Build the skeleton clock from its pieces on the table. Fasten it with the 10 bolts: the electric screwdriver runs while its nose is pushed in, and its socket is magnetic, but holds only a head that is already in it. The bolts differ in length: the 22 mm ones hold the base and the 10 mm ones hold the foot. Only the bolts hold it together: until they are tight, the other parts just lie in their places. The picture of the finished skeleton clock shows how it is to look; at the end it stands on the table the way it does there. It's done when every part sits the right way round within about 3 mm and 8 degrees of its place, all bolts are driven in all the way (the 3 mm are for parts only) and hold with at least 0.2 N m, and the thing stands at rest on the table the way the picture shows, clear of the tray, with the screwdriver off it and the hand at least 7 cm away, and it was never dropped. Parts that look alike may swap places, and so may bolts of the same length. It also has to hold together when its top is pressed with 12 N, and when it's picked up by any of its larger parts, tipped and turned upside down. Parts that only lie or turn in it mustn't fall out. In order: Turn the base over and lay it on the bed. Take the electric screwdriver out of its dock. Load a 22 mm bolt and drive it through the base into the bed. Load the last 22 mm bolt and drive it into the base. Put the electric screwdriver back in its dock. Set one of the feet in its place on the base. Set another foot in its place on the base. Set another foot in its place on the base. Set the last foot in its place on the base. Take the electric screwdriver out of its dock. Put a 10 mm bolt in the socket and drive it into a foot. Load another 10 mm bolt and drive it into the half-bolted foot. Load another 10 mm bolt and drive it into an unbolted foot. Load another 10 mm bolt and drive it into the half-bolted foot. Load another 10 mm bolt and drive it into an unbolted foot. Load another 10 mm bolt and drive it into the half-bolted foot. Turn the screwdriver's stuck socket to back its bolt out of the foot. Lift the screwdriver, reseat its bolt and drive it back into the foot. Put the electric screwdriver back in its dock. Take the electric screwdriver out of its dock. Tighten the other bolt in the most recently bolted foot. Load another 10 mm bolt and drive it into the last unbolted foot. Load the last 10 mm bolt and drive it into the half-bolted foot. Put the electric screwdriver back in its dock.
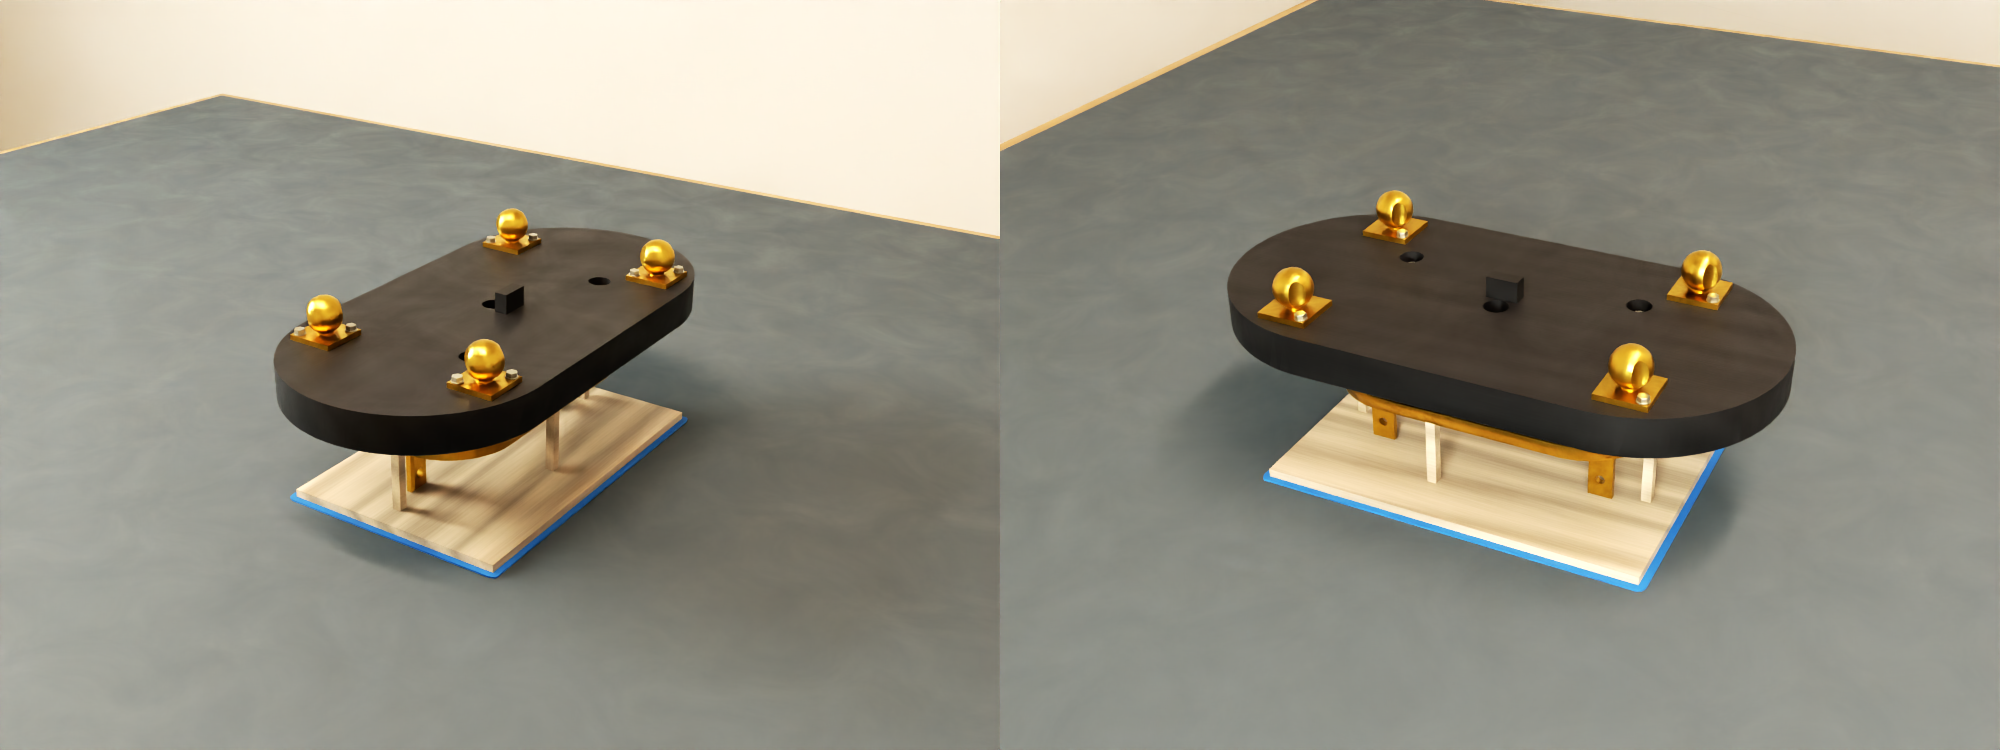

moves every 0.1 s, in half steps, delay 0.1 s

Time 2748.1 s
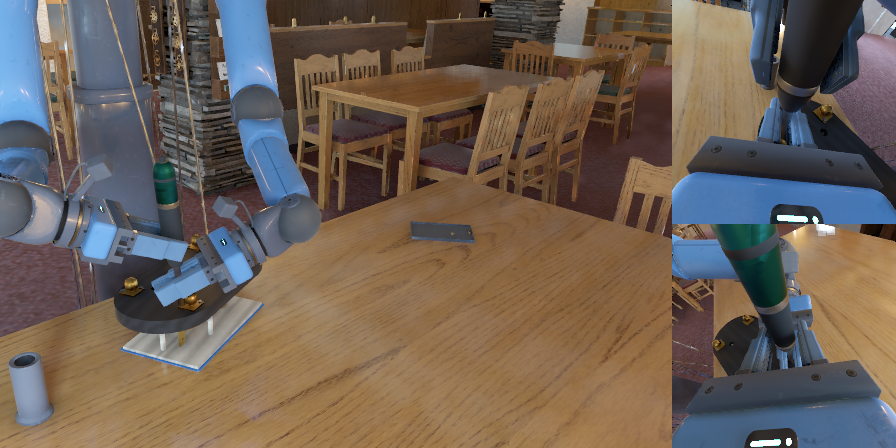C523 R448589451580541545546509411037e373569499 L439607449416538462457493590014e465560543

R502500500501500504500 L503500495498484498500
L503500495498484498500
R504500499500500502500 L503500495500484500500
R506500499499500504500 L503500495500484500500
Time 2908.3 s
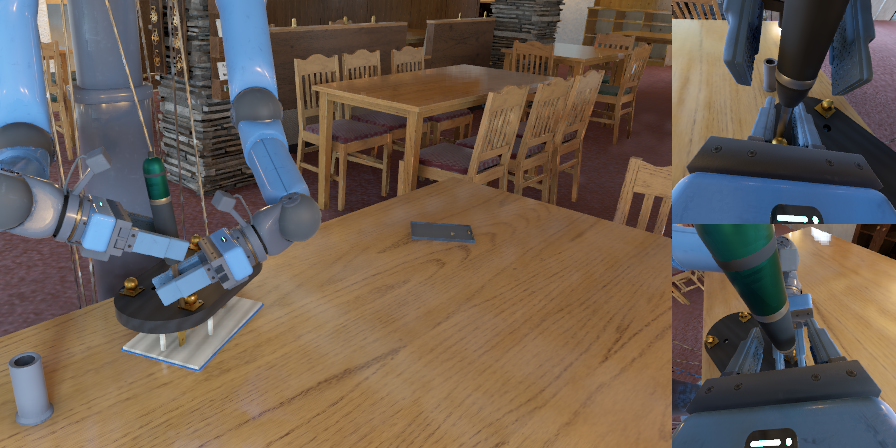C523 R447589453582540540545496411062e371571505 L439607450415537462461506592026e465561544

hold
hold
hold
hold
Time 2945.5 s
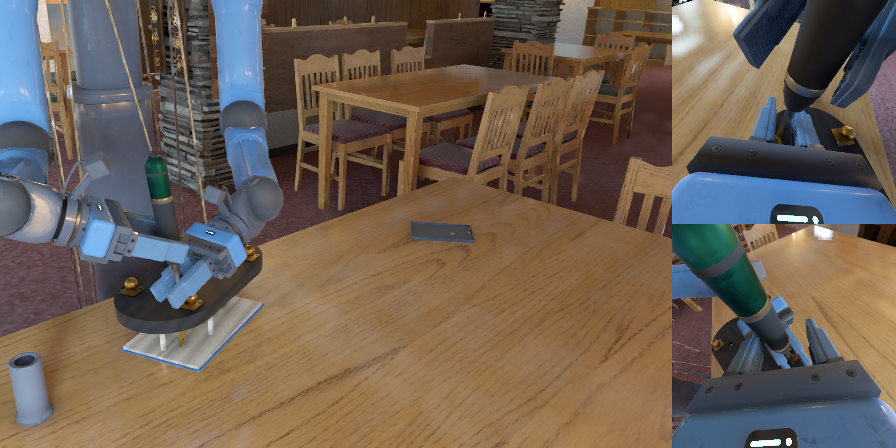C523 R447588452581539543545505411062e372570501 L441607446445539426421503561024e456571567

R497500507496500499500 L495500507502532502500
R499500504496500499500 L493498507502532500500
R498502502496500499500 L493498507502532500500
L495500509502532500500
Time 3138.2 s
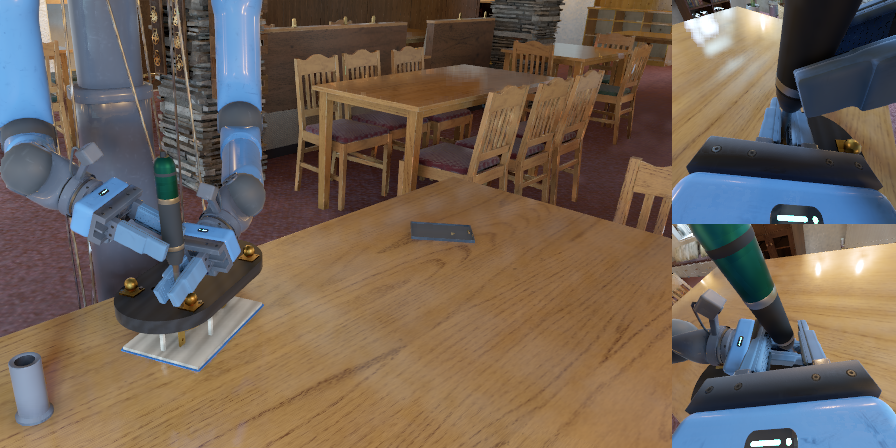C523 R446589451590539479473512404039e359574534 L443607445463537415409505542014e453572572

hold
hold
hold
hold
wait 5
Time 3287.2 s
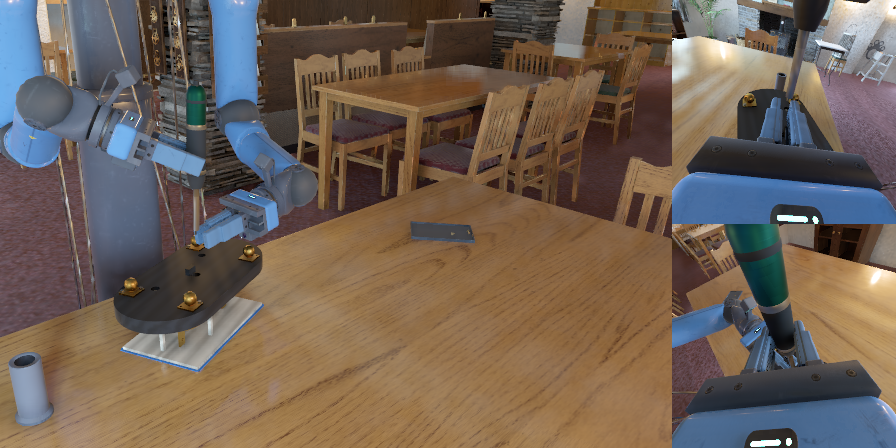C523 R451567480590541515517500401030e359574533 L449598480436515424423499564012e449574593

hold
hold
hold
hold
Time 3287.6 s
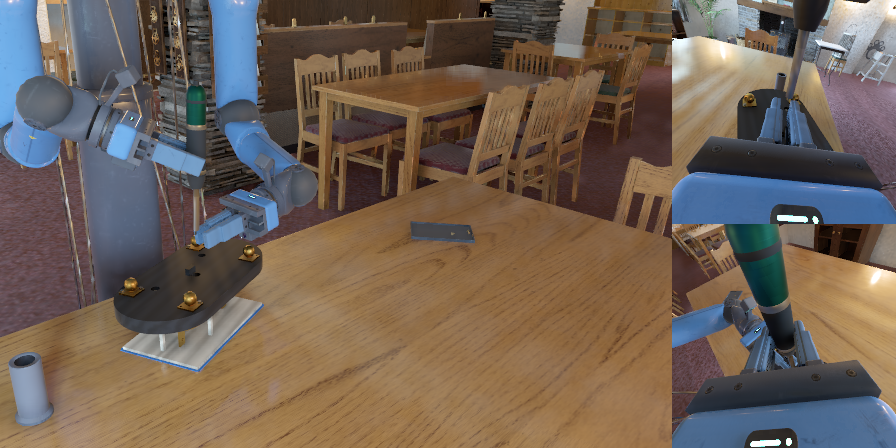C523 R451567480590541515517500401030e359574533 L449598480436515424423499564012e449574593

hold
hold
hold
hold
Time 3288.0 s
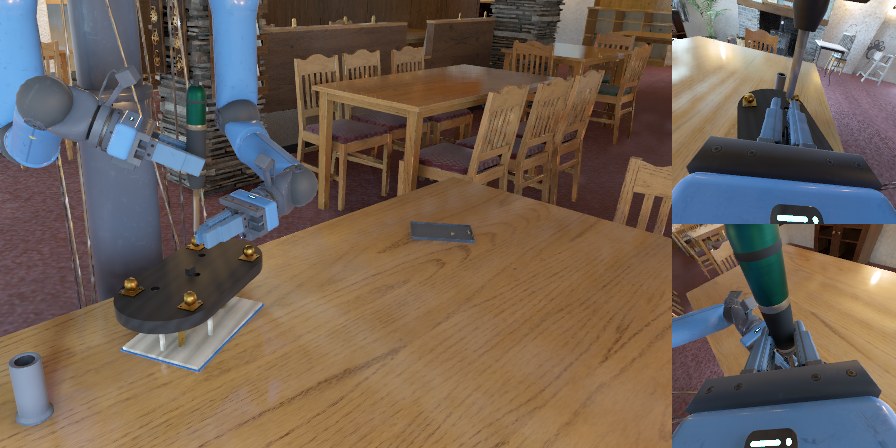C523 R451567480590541515517500401030e359574533 L449598480436515424423499564012e449574593

hold
hold
hold
hold
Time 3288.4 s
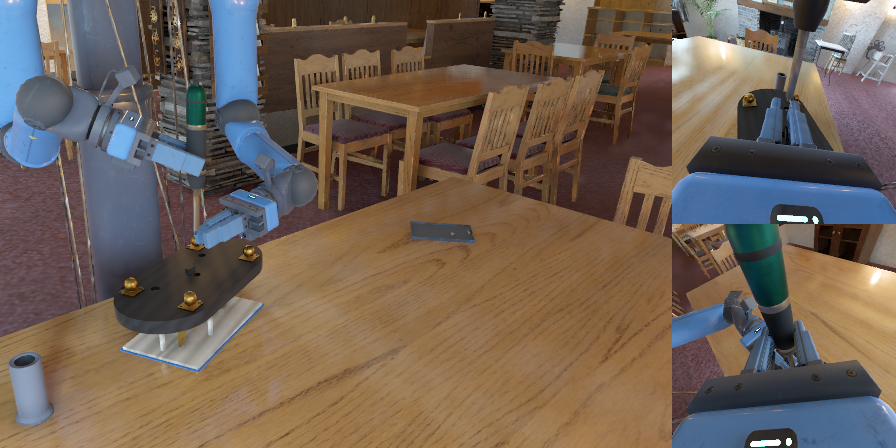C523 R451567480590541515517500401030e359574533 L449598480436515424423499564012e449574593

L498500500
L496502499
L491502497
L491502495
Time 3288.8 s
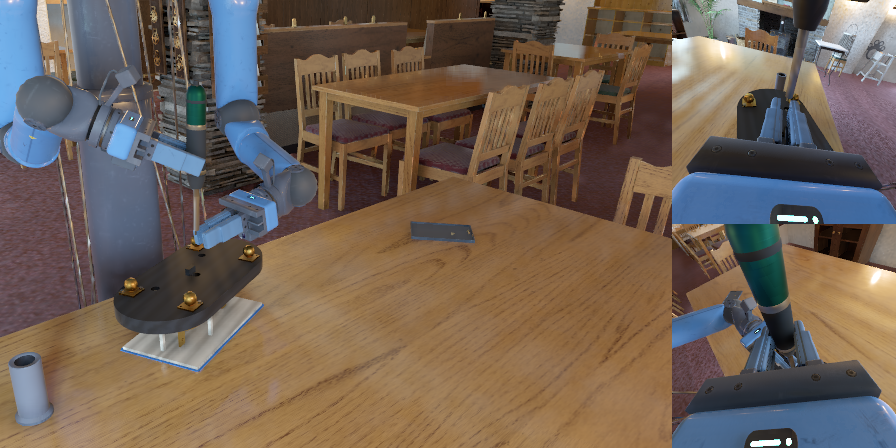C523 R451567480590541515517500401030e359574533 L449599479436515424423499564012e449574593

L491502495
L491500495
L493500495500500500503
L493500495
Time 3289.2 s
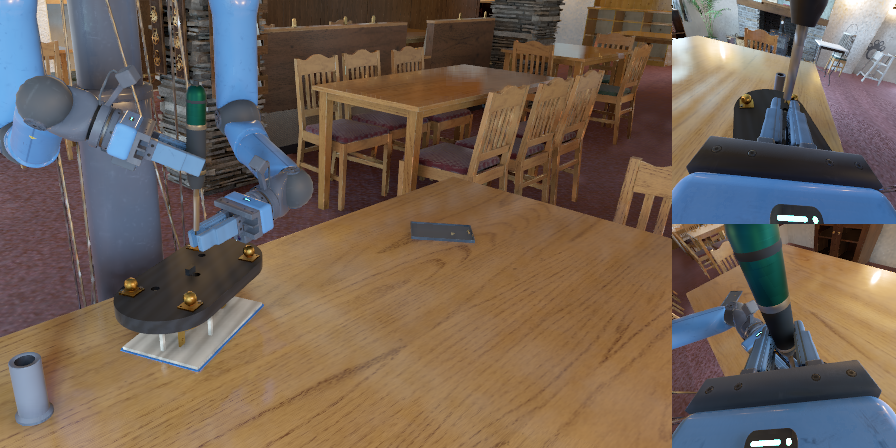C523 R451567480590541515517500401030e359574533 L447599478436515424423499564012e449574592

L493498497
L495498497
L498498498500500500503
L500498500500500500495
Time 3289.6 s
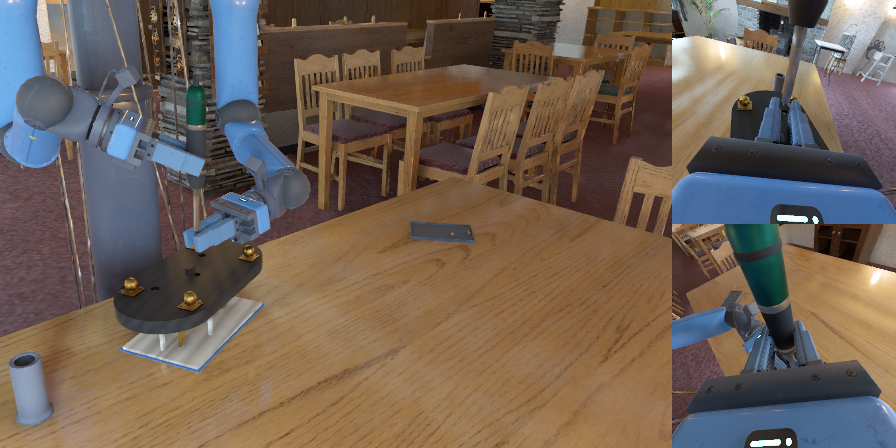C523 R451567480590541515517500401030e359574533 L446599477436515424423499564015e450574592

L500500500
hold
L498500500500500500504
hold
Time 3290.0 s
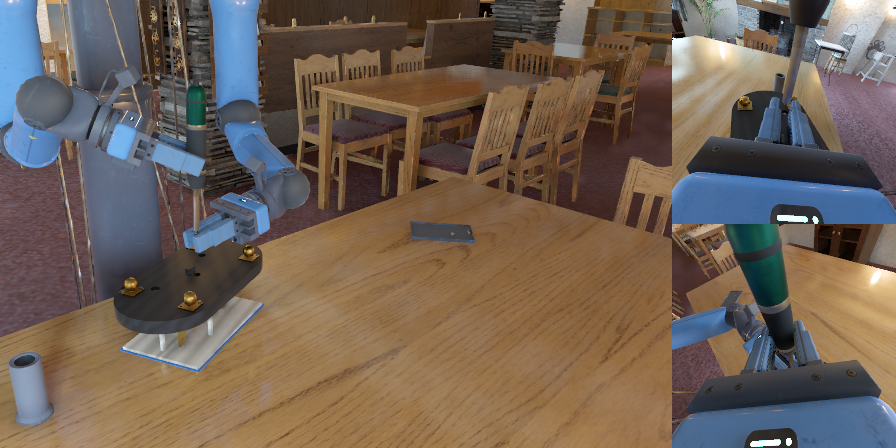C523 R451567480590541515517500401030e359574533 L446599477436515424424499564015e450574592

hold
hold
hold
hold
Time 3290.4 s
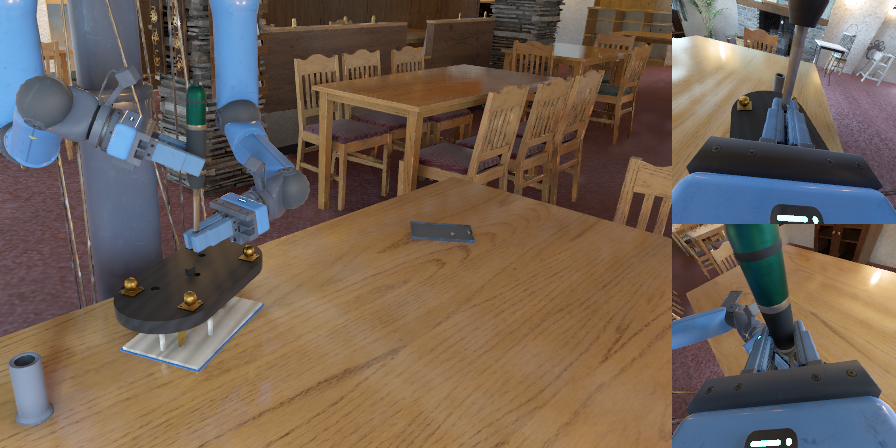C523 R451567480590541515517500401030e359574533 L445599477436515424423499564009e450574592

hold
hold
hold
hold
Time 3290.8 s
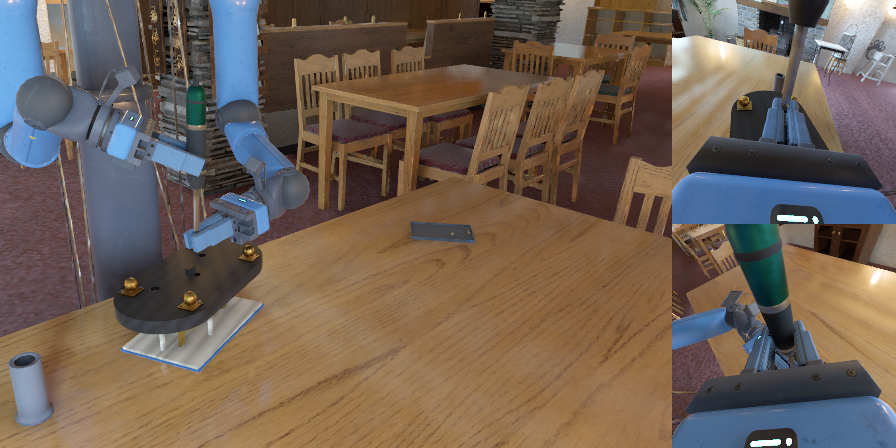C523 R451567480590541515517500401030e359574533 L445599477436515424424499564009e450574592

hold
hold
hold
hold
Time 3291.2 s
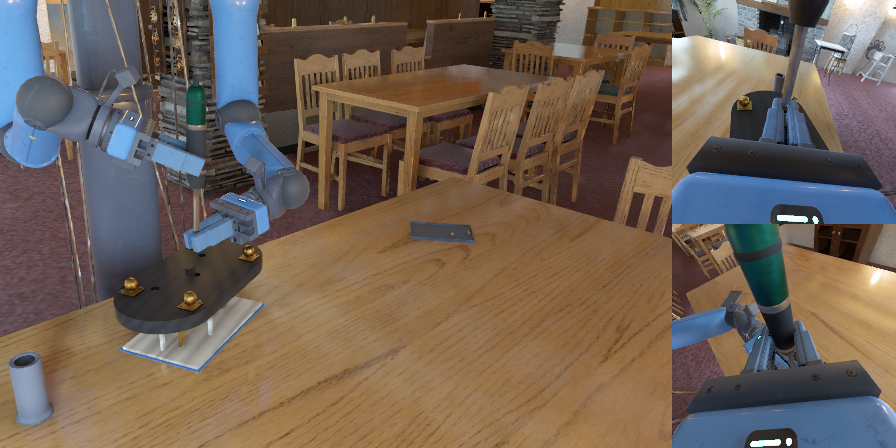C523 R451567480590541515517500401030e359574533 L445599477436515424424499564009e450574592

hold
hold
hold
hold
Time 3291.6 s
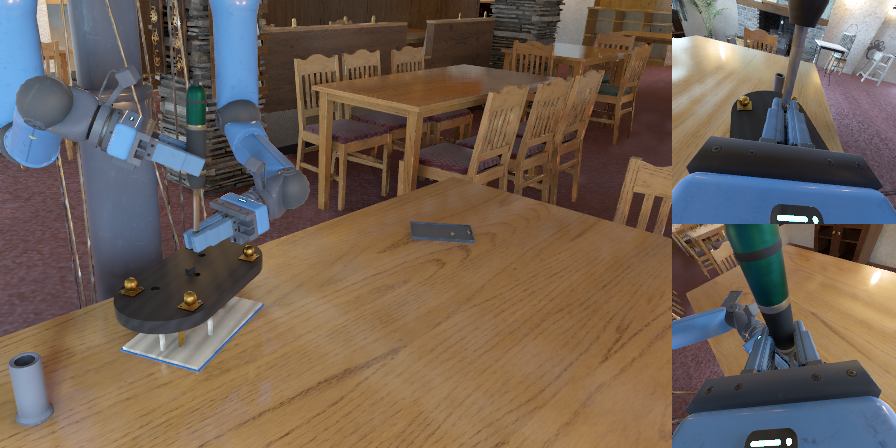C523 R451567480590541515517500401030e359574533 L445599477436515424424499564009e450574592

hold
hold
hold
hold
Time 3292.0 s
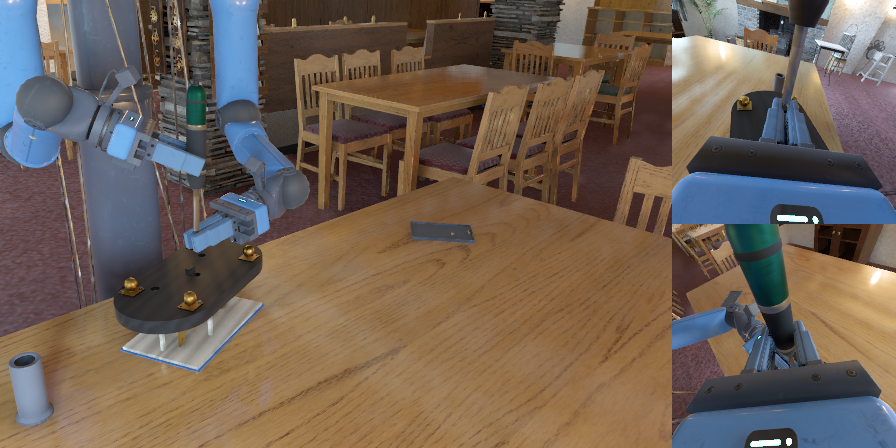C523 R451567480590541515517500401030e359574533 L445599477436515424424499564009e450574592

hold
hold
hold
hold
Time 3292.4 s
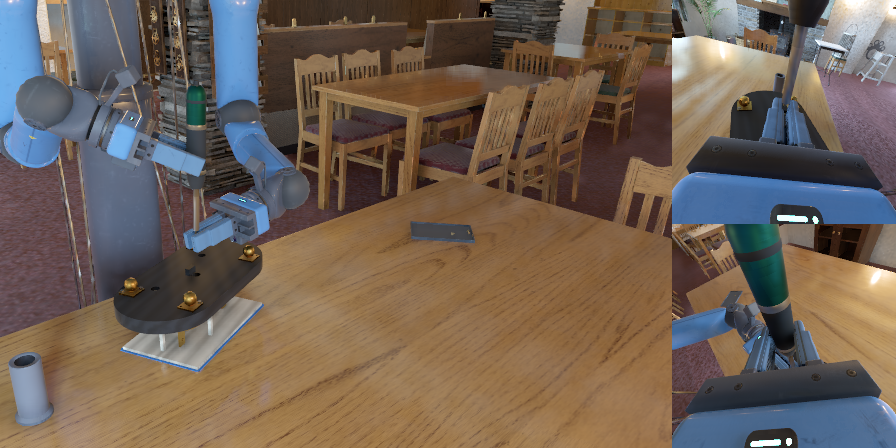C523 R451567480590541515517500401030e359574533 L445599477436515424424499564009e450574592

hold
hold
hold
hold
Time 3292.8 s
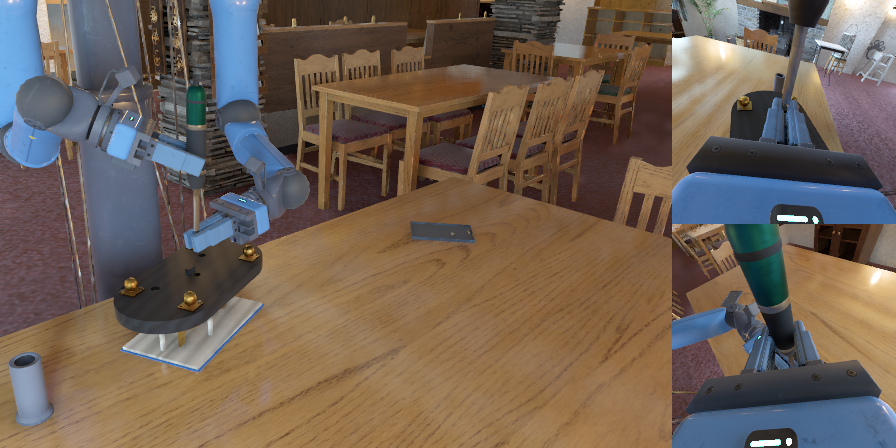C523 R451567480590541515517500401030e359574533 L445599477436515424424499564009e450574592

hold
hold
hold
hold
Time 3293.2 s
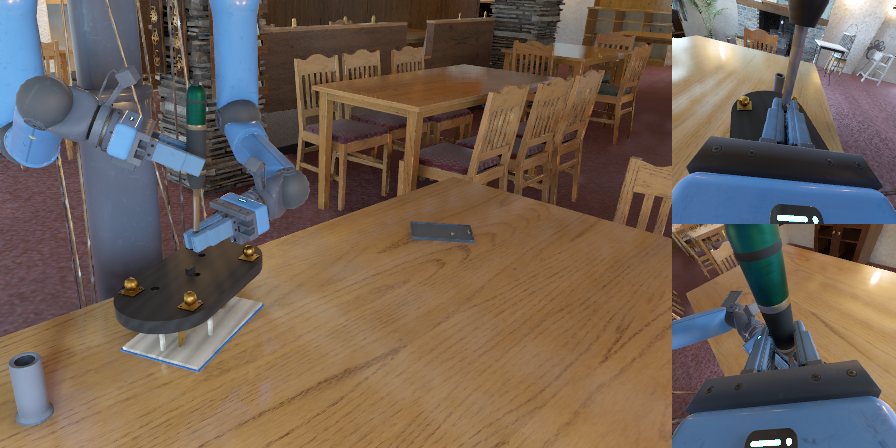C523 R451567480590541515517500401030e359574533 L445599477436515424424499564009e450574592

hold
hold
hold
hold
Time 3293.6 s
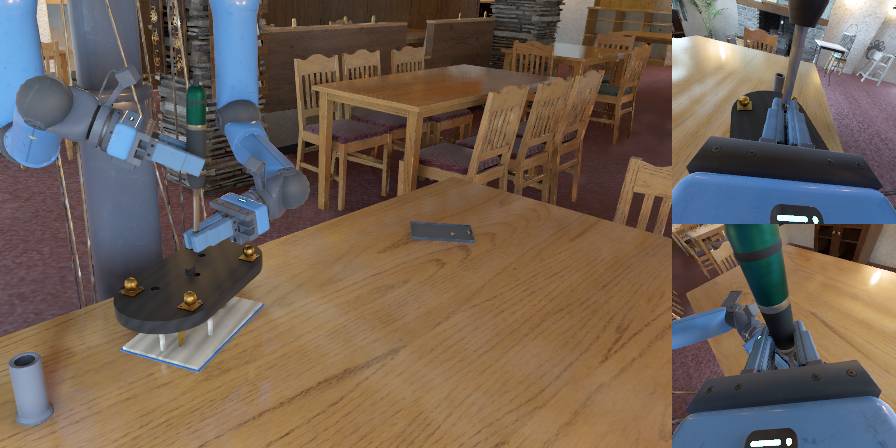C523 R451567480590541515517500401030e359574533 L445599477436515424424499564009e450574592

hold
hold
hold
hold
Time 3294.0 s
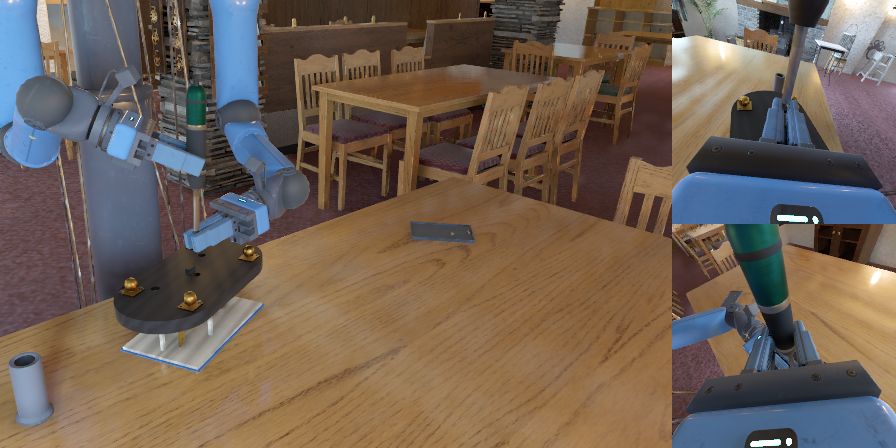C523 R451567480590541515517500401030e359574533 L445599477436515424424499564009e450574592

hold
hold
hold
hold
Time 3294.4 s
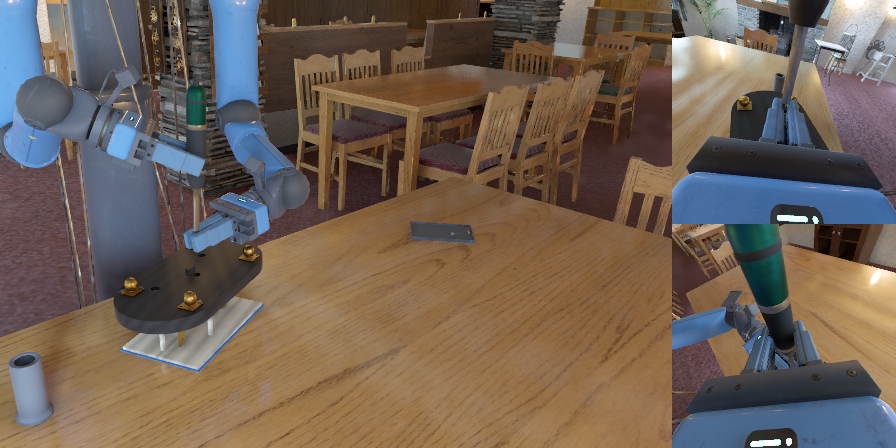C523 R451567480590541515517500401030e359574533 L445599477436515424424499564009e450574592

hold
hold
L500498500
L502496500
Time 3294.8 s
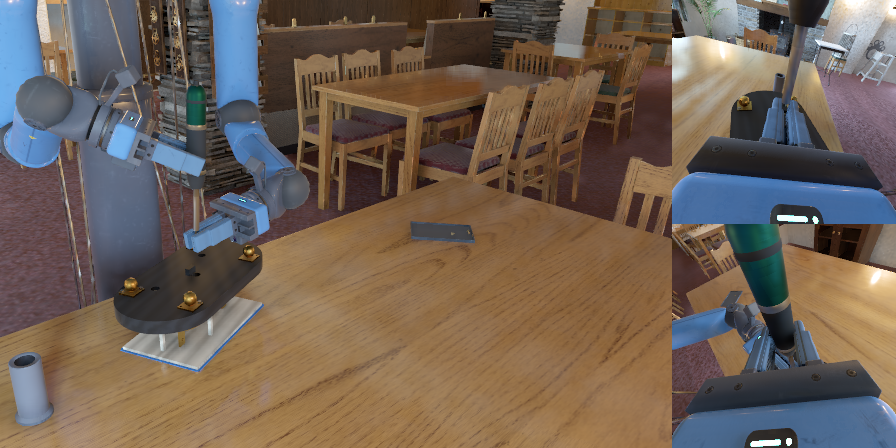C523 R451567480590541515517500401030e359574533 L445599477436515424424499564009e450574592

L502496498
hold
hold
hold
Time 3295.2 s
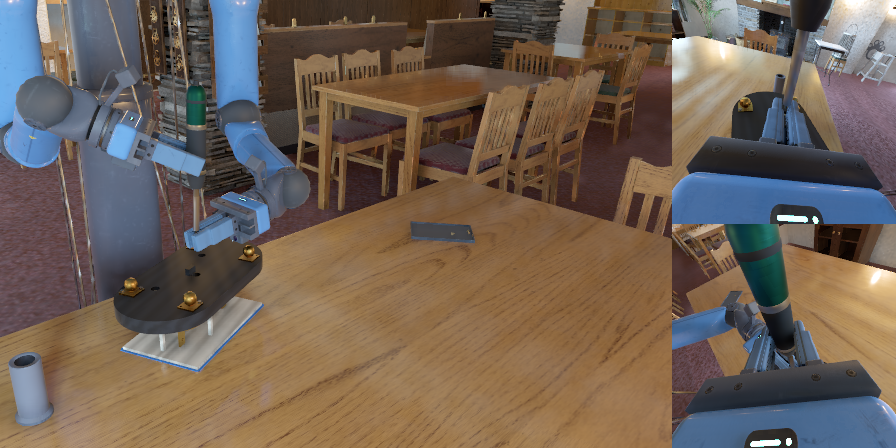C523 R451567480590541515517500401030e359574533 L446599477436515424424499564009e450574592

hold
hold
hold
hold
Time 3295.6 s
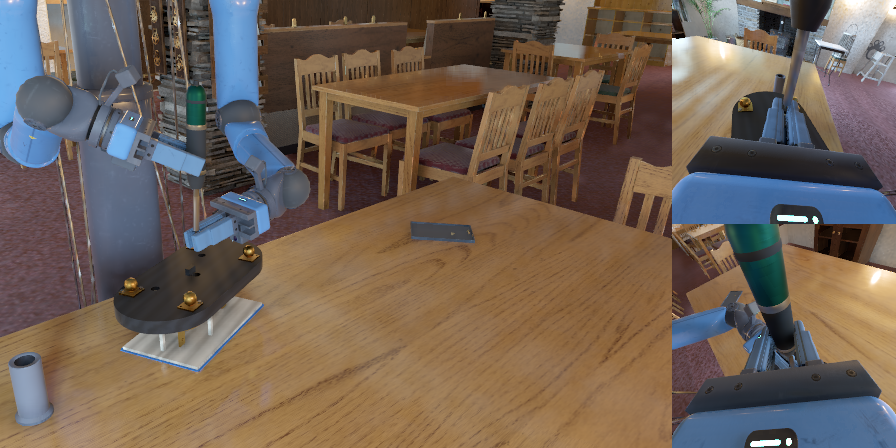C523 R451567480590541515517500401030e359574533 L446599477436515424424499564009e450574592

hold
hold
hold
hold
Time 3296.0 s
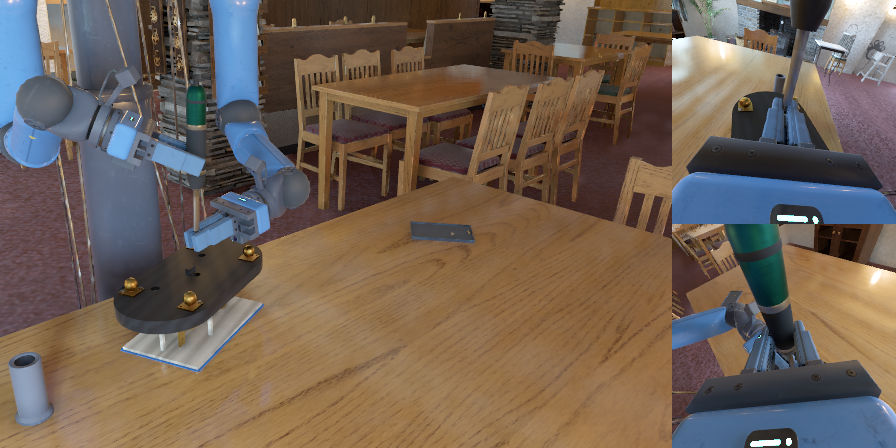C523 R451567480590541515517500401030e359574533 L446599477436515424424499564009e450574592

hold
hold
hold
hold
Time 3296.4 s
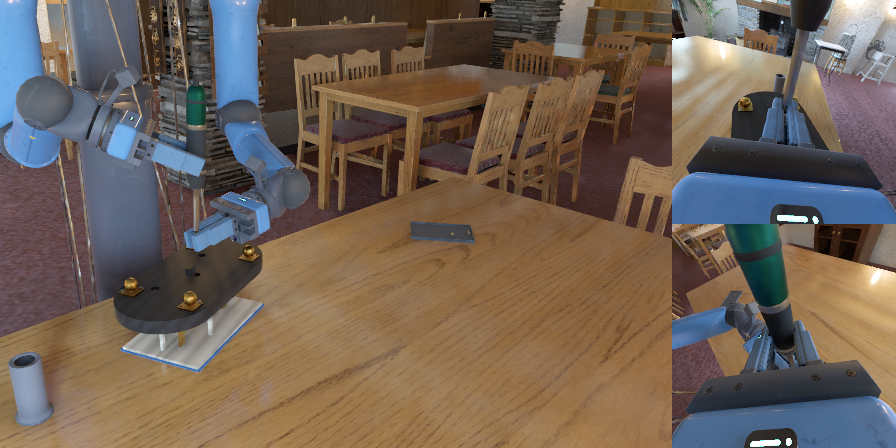C523 R451567480590541515517500401030e359574533 L446599477436515424424499564009e450574592

hold
hold
hold
hold
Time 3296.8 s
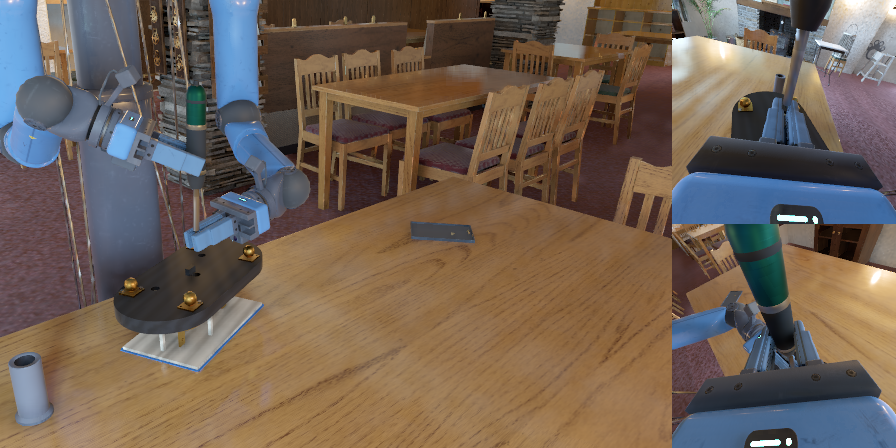C523 R451567480590541515517500401030e359574533 L446599477436515424424499564009e450574592

hold
hold
hold
hold
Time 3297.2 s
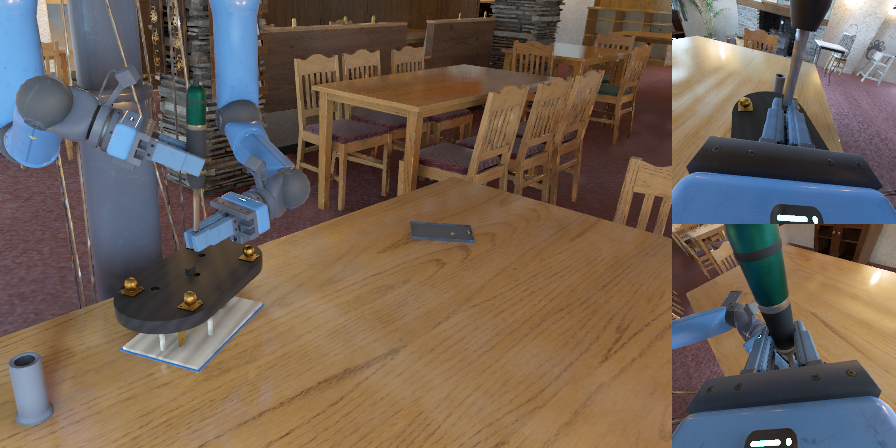C523 R451567480590541515517500401030e359574533 L446599477436515424424499564009e450574592

hold
hold
L498500502
hold
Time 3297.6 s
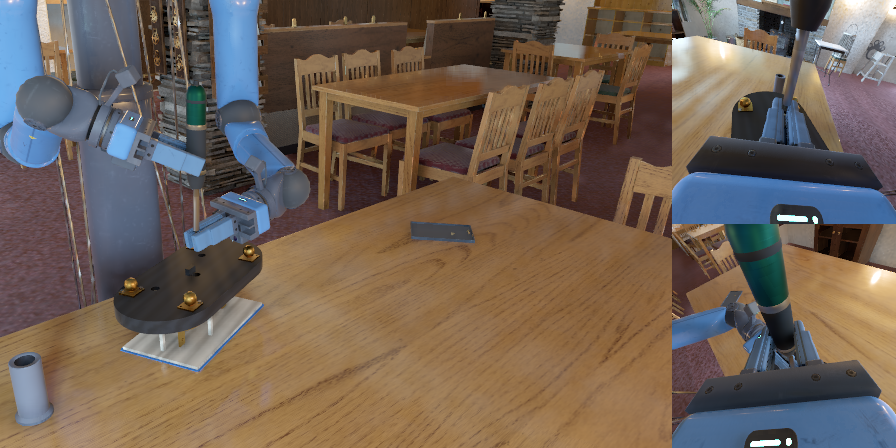C523 R451567480590541515517500401030e359574533 L446599477436515424424499564009e450574592

L499498504
L498498502
hold
hold
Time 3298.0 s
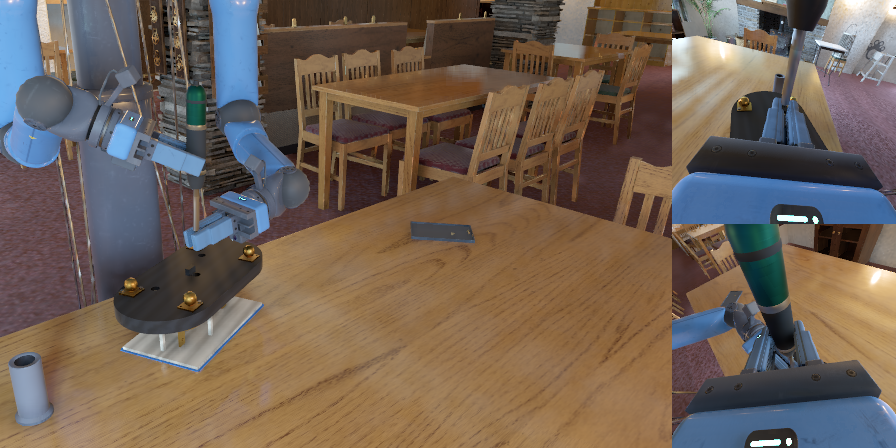C523 R451567480590541515517500401030e359574533 L445599477436515424423499564009e450574592

hold
hold
hold
hold
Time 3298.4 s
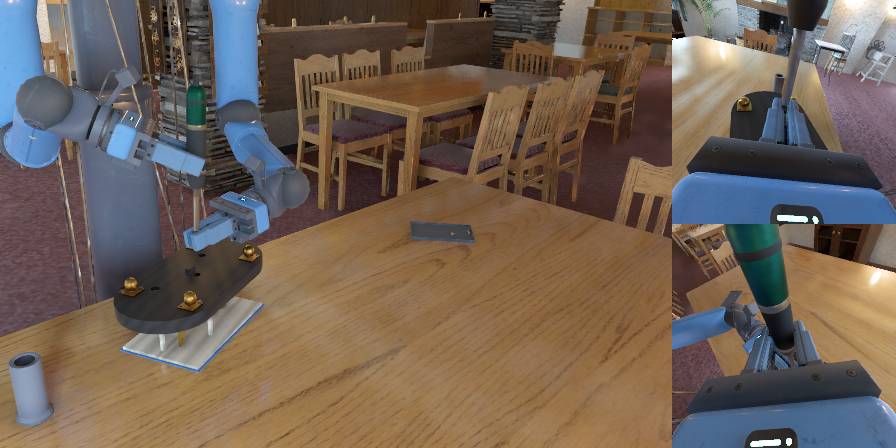C523 R451567480590541515517500401030e359574533 L445599477436515424424499564009e450574592

hold
hold
hold
hold
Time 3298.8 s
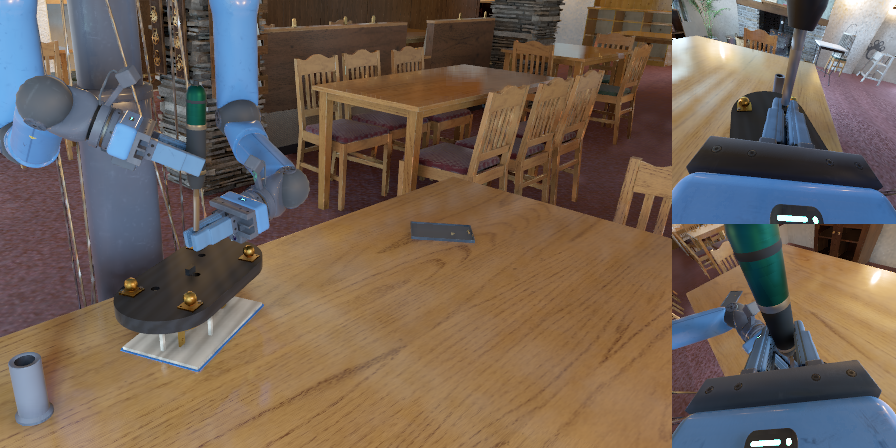C523 R451567480590541515517500401030e359574533 L445599477436515424424499564009e450574592

hold
hold
hold
hold
